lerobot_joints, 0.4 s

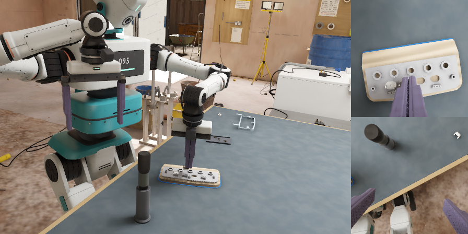R joints 109 62 -79 124 -66 107 -92, 331 -251 264, 0 0 -100, -36 -93 0, 128. L joints 82 18 -89 93 -95 96 -161, 427 65 61, -8 11 -99, 83 56 0, 1. Torso joints 305. Base. Camera 1008 -716 566, -61 72 -33, 75 66 6
{"right_j1.pos": 109.4, "right_j2.pos": 61.9, "right_j3.pos": -79.4, "right_j4.pos": 124.5, "right_j5.pos": -65.9, "right_j6.pos": 107.0, "right_j7.pos": -92.0, "right_grip.pos": 100, "left_j1.pos": 81.8, "left_j2.pos": 18.4, "left_j3.pos": -89.2, "left_j4.pos": 93.1, "left_j5.pos": -95.3, "left_j6.pos": 96.1, "left_j7.pos": -161.1, "left_grip.pos": 1, "t1.pos": 304.7, "forward.pos": 0.0, "left.pos": 0.0, "turn_left.pos": 0.0}

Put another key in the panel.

{"right_j1.pos": 109.4, "right_j2.pos": 61.9, "right_j3.pos": -79.4, "right_j4.pos": 124.5, "right_j5.pos": -65.9, "right_j6.pos": 107.0, "right_j7.pos": -92.1, "right_grip.pos": 100, "left_j1.pos": 81.1, "left_j2.pos": 18.3, "left_j3.pos": -89.8, "left_j4.pos": 92.8, "left_j5.pos": -96.4, "left_j6.pos": 95.1, "left_j7.pos": -161.1, "left_grip.pos": 0, "t1.pos": 304.8, "forward.pos": 0.0, "left.pos": 0.0, "turn_left.pos": 0.0}
